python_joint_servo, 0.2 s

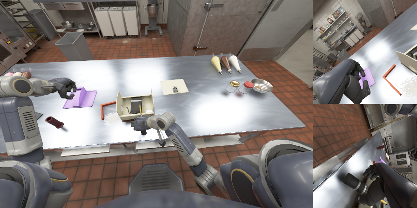R joints -1 5 -33 106 25 -69 -72, 389 62 71, 48 6 -88, -12 99 0, 57, tips 15 11 125, 21 83 125, 4 83 126, -12 84 121, -28 86 109. L joints 67 50 -42 102 46 -89 -2, 505 398 262, 14 0 -99, -99 0 -14, 3, tips 18 -34 106, 18 -60 108, 6 -44 74, -10 -40 66, -21 -39 60. Torso joints 580. Base. Camera 107 -4 673, 59 -5 -80, -7 -100 0
right.servo_j([-0.022, 0.083, -0.570, 1.844, 0.432, -1.209, -1.260])
right.gripper.move(0.057)
right.move_thumb(0.015, 0.011, 0.125)
right.move_index(0.021, 0.083, 0.125)
right.move_middle(0.004, 0.083, 0.126)
right.move_ring(-0.012, 0.084, 0.121)
right.move_little(-0.028, 0.086, 0.109)
left.servo_j([1.167, 0.867, -0.729, 1.784, 0.805, -1.550, -0.029])
left.gripper.move(0.003)
left.move_thumb(0.018, -0.034, 0.106)
left.move_index(0.018, -0.060, 0.108)
left.move_middle(0.006, -0.044, 0.074)
left.move_ring(-0.010, -0.040, 0.066)
left.move_little(-0.021, -0.039, 0.060)
torso.move(0.580)
base.move(0.000, 0.000, 0.000)

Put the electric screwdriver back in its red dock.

right.servo_j([-0.021, 0.099, -0.567, 1.794, 0.450, -1.184, -1.275])
right.gripper.move(0.058)
right.move_middle(0.004, 0.084, 0.125)
left.move_index(0.018, -0.059, 0.108)
left.move_middle(0.006, -0.044, 0.073)
left.move_ring(-0.010, -0.041, 0.065)
left.move_little(-0.021, -0.039, 0.059)
